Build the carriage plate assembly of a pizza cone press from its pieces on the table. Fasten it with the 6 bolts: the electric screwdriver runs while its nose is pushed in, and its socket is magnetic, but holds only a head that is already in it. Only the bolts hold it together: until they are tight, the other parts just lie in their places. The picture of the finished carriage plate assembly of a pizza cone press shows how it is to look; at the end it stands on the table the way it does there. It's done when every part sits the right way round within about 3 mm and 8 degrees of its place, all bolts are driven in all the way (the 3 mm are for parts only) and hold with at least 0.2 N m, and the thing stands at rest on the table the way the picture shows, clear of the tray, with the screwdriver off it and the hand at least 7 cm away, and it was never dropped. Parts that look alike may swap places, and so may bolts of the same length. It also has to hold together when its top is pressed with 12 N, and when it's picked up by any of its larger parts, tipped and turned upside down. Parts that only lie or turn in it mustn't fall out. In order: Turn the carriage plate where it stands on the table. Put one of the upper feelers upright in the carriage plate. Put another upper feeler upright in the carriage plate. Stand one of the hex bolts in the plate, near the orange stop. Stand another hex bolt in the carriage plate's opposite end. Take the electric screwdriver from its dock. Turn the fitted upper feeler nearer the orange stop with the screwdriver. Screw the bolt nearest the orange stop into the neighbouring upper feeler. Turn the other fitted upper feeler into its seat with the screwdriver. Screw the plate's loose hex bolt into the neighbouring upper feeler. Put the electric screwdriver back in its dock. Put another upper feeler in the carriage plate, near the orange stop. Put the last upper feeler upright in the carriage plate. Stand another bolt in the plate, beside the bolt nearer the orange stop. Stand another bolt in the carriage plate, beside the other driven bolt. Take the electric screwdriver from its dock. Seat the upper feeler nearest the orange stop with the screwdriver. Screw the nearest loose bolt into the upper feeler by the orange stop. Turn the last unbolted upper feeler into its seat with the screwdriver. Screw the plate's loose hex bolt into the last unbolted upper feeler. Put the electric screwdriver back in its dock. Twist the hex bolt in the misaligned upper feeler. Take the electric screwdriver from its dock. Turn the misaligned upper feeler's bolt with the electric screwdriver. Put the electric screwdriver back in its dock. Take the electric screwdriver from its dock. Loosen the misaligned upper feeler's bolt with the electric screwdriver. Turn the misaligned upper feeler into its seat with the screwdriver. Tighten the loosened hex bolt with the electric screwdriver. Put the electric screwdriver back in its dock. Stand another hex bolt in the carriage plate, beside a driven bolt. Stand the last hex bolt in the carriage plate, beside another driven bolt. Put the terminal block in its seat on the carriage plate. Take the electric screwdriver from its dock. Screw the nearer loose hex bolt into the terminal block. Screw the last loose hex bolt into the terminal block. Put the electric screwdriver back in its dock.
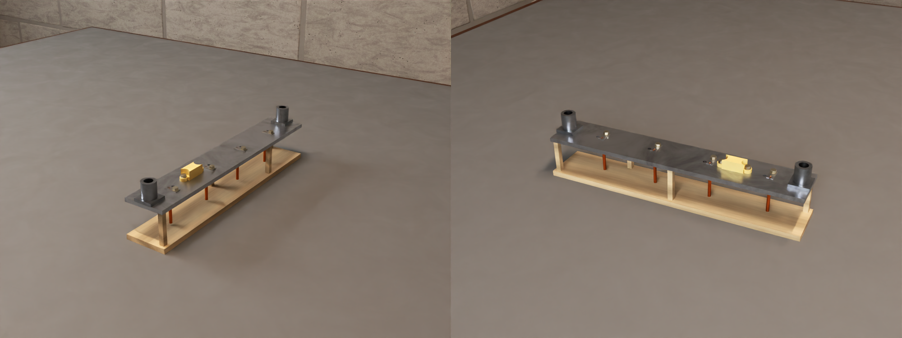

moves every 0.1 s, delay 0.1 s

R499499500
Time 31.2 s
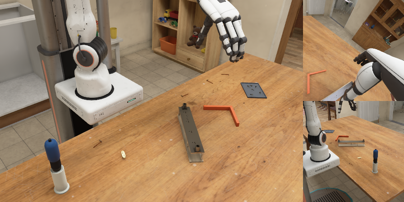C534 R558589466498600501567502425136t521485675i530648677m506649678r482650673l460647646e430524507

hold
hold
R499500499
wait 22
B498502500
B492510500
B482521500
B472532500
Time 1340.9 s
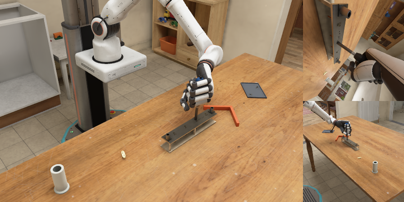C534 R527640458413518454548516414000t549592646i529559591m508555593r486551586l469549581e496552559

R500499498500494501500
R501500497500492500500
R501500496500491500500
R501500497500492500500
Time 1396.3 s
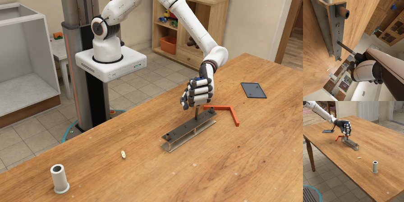C534 R526639460409516463540516410000t549592645i529560590m508556592r486551585l469549580e499555558

R503499491500481499500
R504500491500481499500
R505499491500481499500
R505499492500481499500
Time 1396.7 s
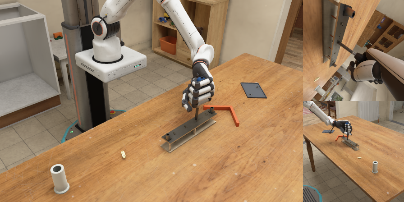C534 R530639454424516437565516426000t549592645i530560590m508556592r486551585l469549580e492548560

R505499492500481499500
R506499493500481499500
R507499493500481499500i500505495
R507499494500481499500l499507493
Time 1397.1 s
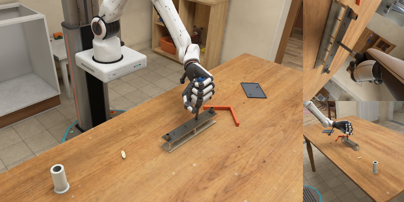C534 R534639450445516418583516447000t549592645i530560590m508556592r486551585l469549580e485542561

R507499494501481499500
R508499495501481499500
R508499495500481499500r499509493
R508499496500481499500
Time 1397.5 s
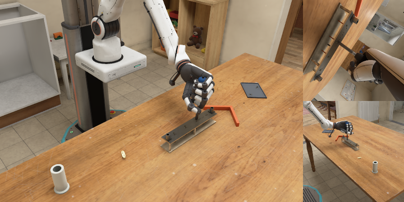C534 R540639447469516406595516471000t549592645i529560590m508556592r486551585l469549581e478539560

R509499497501481499500
R509499498501481500500
R509499498500481500500l500507492
R509499499500482499500m500510493
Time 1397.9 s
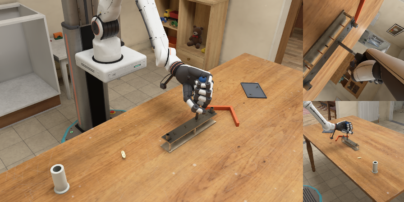C534 R546639446496516401599516498000t549592645i529560590m508556592r486551585l469549581e472537558

R509500500501481499500
R510500500501481500500
R510499501501481500500
R509499502500481499500i500504495
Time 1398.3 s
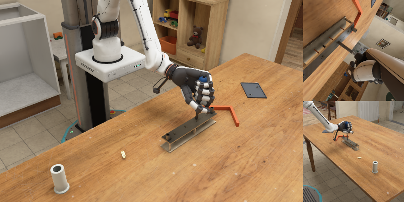C534 R551639447519516403596516521000t549592645i529560590m508556592r486551585l469549580e468538553

R509499503500481499500
R509499504500481500500
R509499504500481500500m499510494
R509499505501481500500
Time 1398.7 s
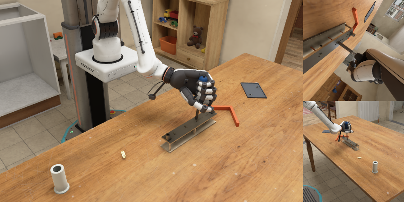C534 R557639449547516413585516550000t549592645i529560590m508556592r486551585l469549580e466541547

R508499505501481500500r499510494
R508499506500481499500
R508499507500481499500
R507500508500481500500i499504495
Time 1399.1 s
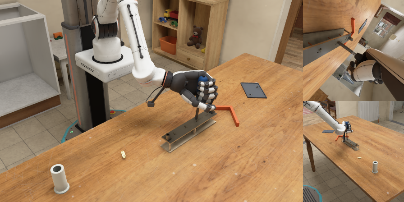C534 R562639453570516430568516571000t549592645i529560590m508556592r486551585l469549580e465545540

R506500508500481500500
R506499509500481500500
R506499509500481500500l499506492
R505499509500482500500
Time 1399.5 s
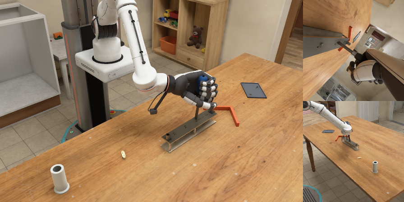C534 R565639458586516452546516588000t549592645i529560590m507556592r486551585l469549580e465552533

R504499509500482500500i500504495
R504499510500481499500
R503499510500481499500
R503499510500482500500i501504495
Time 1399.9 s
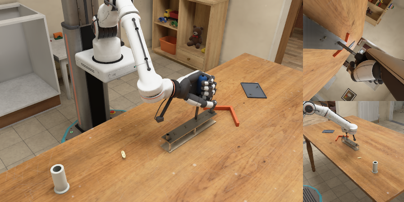C534 R567639463596516477520516597000t549592645i529560590m507556592r486551585l469549580e468562526

R502499511500482500500
R502499511500481499500l500507493
R501499510500483499500
R501500506500490500500
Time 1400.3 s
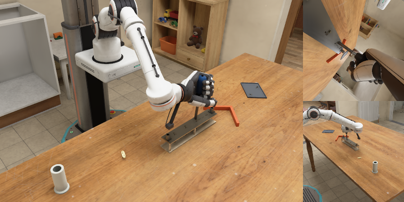C534 R568639469599516504493515599000t549592645i529560590m507556592r486551585l469549580e472574519

hold
R500499502
Rm500510494
Rr499509493
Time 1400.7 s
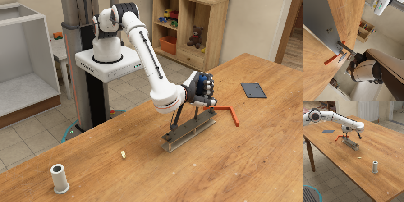C534 R568639470598517510488515598000t549592645i529560590m507556592r486551585l469549580e473579518

Ri500503495l500507492
hold
hold
R499498500
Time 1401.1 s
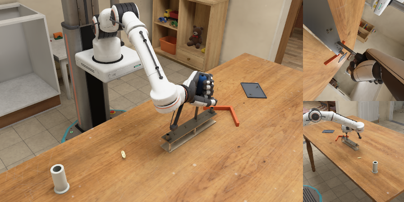C534 R568639471598517510488515598000t549592645i529560590m508556592r486551585l469549580e473579518

R499497500
R499495500
R499495499500503500500
R499496496500507501500
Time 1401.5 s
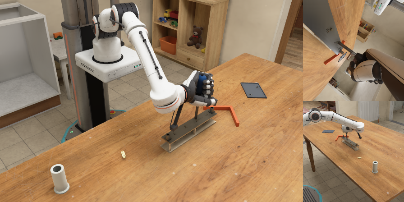C534 R568639470598516510488515598000t549592645i529560590m508556592r486551585l469549580e473579518

R499496494500511501500
R498496494499513501500r498510494
R497497493499514502500
R497498492500514502500l499507493
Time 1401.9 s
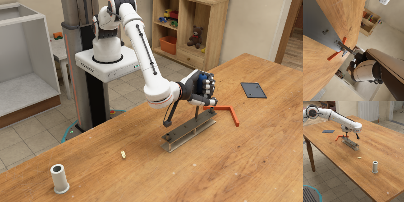C534 R568638466598516492505516599000t549592645i529560590m508556592r486551585l469549580e470570521

R497498493500514502500i499503495
R497497493500515502500
R496496493500515502500
R496497494500514501500
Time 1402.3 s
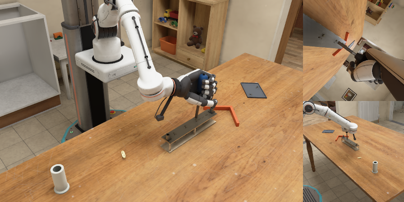C534 R567638461594517471527516595000t549592645i529560590m508556592r486551585l469549580e468561526

R496497495500514501500
R495497495500514501500
R494498495500513501500i500503496
R494499495501514501500r499510494
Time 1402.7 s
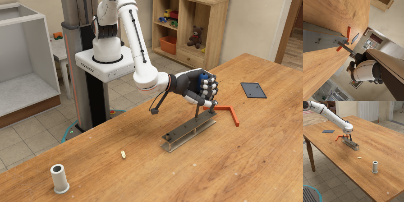C534 R566637458587516454544516588000t549592645i529560590m508556592r486551585l469549580e465553532

R494499496501514501500
R493499496500514501500
R493498496500514501500
R494498496501514501500i501503496l500507492
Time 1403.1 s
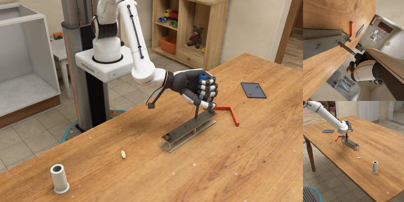C534 R563638454576517437561516577000t549592645i529560590m508556592r486551585l469549580e464547537

R494498496501513501500
R493499497501513501500
R492498497500514500500r499509493
R493498498500514500500
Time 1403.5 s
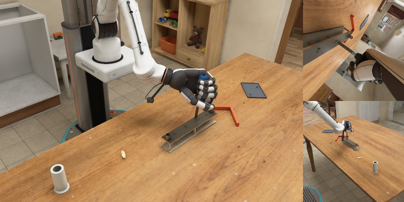C534 R559638451559517421577516561000t549592645i530560590m508556592r486551585l469549580e464543543

R493498498501514501500
R492498499501514501500i500503496
R492498499500514500500
R492498499500514500500
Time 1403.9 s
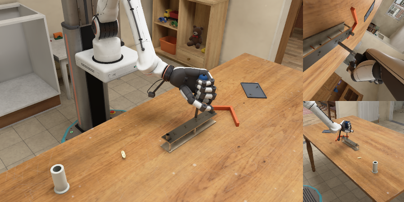C534 R555638448541517410589516543000t549592645i530560590m508556592r486551585l469549580e465539549

R492498499501514500500
R493497500501514500500
R493498500501514500500i499503496r499510494
R493498501500514500500
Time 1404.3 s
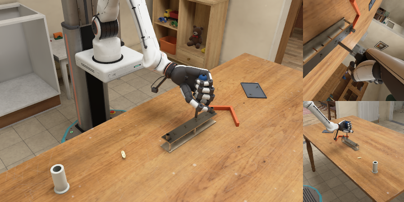C534 R551637447521517404596516524000t549592645i530560590m508556592r486551585l469549580e467537553

R492498501500514500500m500509493
R492498500500514500500
R492498501500514500500
R492498503500514500500m499510494
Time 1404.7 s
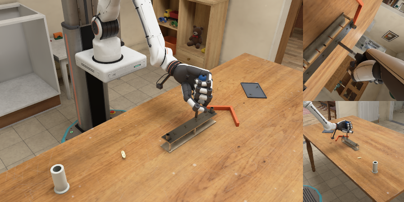C534 R546638446501517402599516504000t549592645i529560590m508556591r486551585l469549580e469536557

R492497503500514500500
R493497503501514500500i500503496
R493497503501514500500
R493497503500515500500
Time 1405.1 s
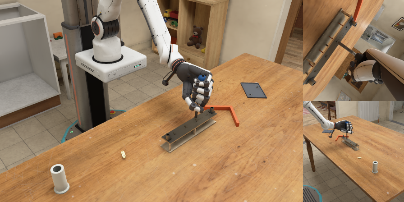C534 R542638447481518403597517484000t549592645i529560590m508556592r486551585l469549580e473536560

R492498503500515499500
R492498503500514499500r498510495
R492497504500514500500
R494496505500515500500
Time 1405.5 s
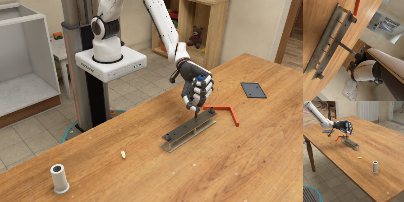C534 R537638449461518410592516464000t549592645i529560590m507556592r486551585l469549580e477538561

R495497505500515500500i501502496m500510494
R495497505499514500500l499507493
R495497505499514500500
R495497505500515500500
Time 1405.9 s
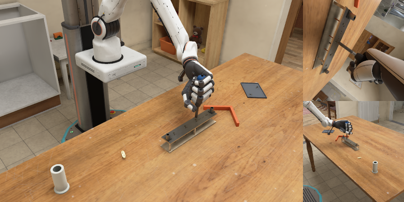C534 R534638451443517420582516445000t549592645i530559590m508556592r486551585l469549580e482540562

R495498505500515499500
R495498506500514499500
R495498507500514500500r499509494
R496497506500514500500i499502496
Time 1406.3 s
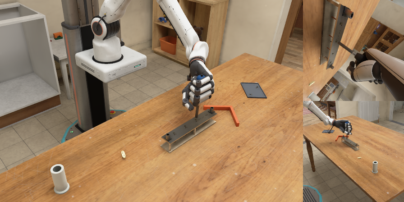C534 R530638454428518433569516429000t549592645i530559590m508556592r486551585l469549580e488544562

R496497506499515500500
R496497506499515500500l500507492
R497497507500514500500
R497497507500514499500
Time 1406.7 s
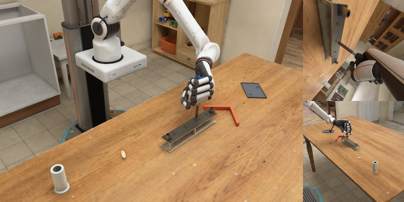C534 R528638457415517450552517416000t549592645i529560590m508556592r486551585l469549580e494549560

R497498507499515499500
R497498507499515500500
R498498507500514500500
R498497506500514500500
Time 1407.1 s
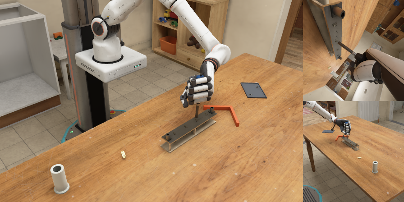C534 R526638462406518469533516407000t549592645i529560590m508556592r486551585l469549580e499555558

R498497506499514500500
R499499507499514500500i500502496
R499499506500511500500
R499498503500507500500
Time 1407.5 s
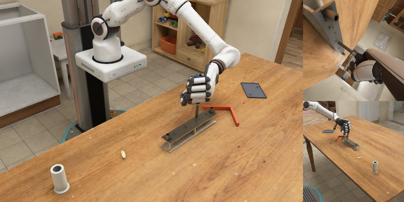C534 R525638466402518488514516402000t549592645i529560590m508556592r486551585l469549580e503563555

R499497501499504500500
hold
hold
hold
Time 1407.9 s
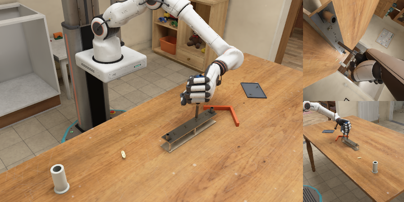C534 R525638467402517493510516402000t549592645i529560590m508556592r486551585l469549580e505566553

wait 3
R499498500500500498500
hold
Ri501502497
Rr499510494
